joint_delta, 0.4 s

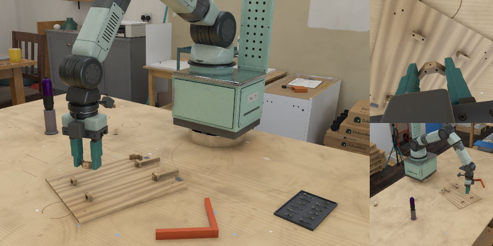R joints 5 55 4 89 -6 36 -16, 540 -50 92, 0 0 -100, 30 -95 0, 40. Camera 1094 614 485, -78 -53 -33, -57 82 2

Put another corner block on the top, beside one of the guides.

R446600512330483570488494
